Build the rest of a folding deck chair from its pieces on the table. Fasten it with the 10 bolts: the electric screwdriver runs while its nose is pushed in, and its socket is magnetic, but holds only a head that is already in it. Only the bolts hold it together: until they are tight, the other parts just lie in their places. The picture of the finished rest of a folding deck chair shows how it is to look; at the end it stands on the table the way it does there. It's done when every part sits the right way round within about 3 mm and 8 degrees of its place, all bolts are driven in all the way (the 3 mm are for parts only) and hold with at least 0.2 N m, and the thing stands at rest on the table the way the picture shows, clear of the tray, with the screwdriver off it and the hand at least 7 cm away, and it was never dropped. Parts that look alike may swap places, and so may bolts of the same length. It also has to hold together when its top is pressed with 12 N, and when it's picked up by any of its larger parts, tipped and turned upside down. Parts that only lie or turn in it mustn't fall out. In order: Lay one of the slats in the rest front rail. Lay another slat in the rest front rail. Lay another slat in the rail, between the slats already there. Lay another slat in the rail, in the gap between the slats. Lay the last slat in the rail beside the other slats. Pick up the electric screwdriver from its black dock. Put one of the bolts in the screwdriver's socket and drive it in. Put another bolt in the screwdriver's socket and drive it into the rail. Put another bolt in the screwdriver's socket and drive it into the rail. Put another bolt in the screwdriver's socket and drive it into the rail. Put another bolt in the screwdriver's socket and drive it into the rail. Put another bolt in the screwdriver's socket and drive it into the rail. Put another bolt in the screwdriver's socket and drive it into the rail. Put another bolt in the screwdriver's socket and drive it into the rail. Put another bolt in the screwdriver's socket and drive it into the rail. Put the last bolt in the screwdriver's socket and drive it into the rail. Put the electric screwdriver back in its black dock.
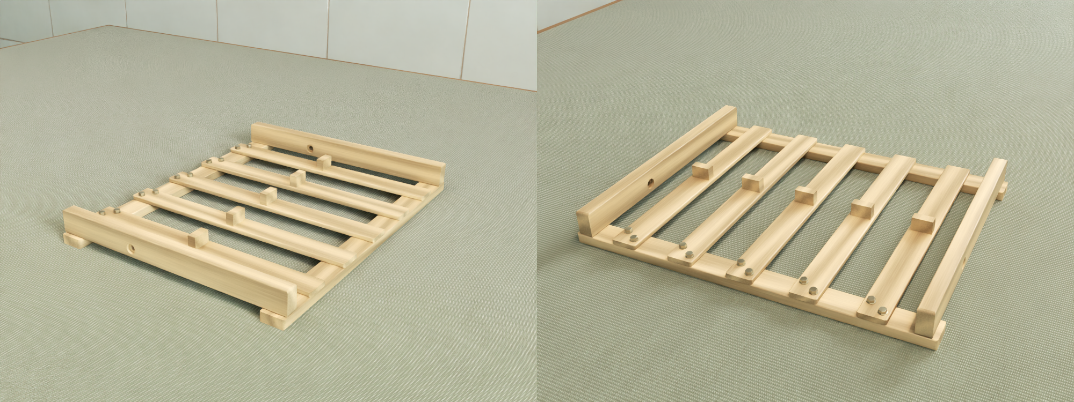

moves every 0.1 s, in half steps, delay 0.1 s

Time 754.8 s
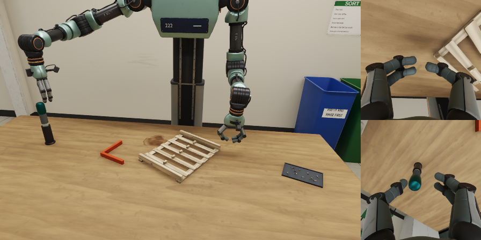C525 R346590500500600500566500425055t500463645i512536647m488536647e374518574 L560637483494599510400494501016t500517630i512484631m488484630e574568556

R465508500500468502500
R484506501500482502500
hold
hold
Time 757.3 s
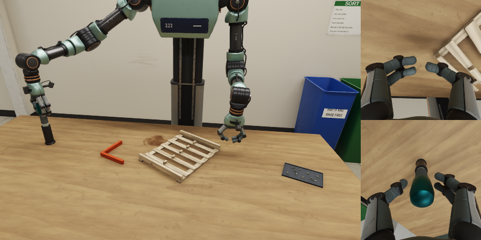C525 R337610499500600500582500443055t500463645i512536647m488536647e383535563 L560637483494599510400494501016t500517630i512484631m488484630e574568556

R505528503t500505500i500495500m500495500
R502516502t500505499i500496499m500496499
R502506502t500511497i500491498m500491498
Rt500500501i500499500m500499500
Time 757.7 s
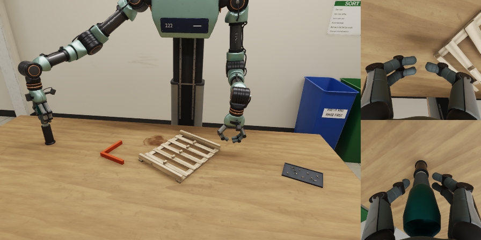C525 R338617499500600500582500443046t500468645i512531647m488531647e386538560 L560637483494599510400494501016t500517630i512484631m488484630e574568556

Rt500497501
hold
hold
hold
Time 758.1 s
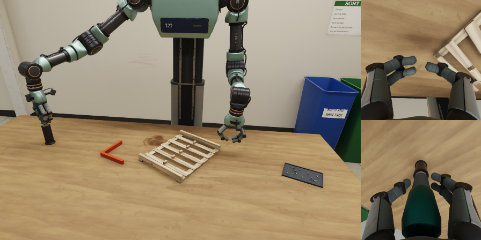C525 R338618499500600500582500443041t500470645i512529646m488528646e386538559 L560637483494599510400494501016t500517630i512484631m488484630e574568556

hold
Rm500501500
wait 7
R502498502
R500500502
hold
R502500502
hold
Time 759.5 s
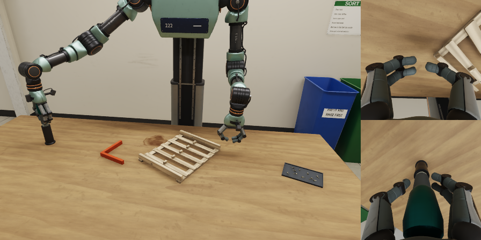C525 R337618500500600500582500443043t500469645i512529646m488530646e386538559 L560637483494599510400494501016t500517630i512484631m488484630e574568556

Rt500505500i500496500m500496500
hold
Rt500505500i500496500m500496500
Rt500505500i500496500m500496500
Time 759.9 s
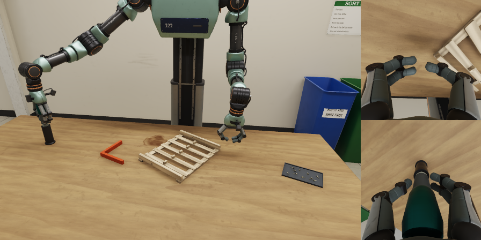C525 R338618500500600500582500443037t500473645i512527646m488527646e386538559 L560637483494599510400494501016t500517630i512484631m488484630e574568556

Rt500505500i500496500m500496500
Rt500505500i500496500m500496500
Rt500505500i500496500m500496500
Rt500499500i500496500m500496500
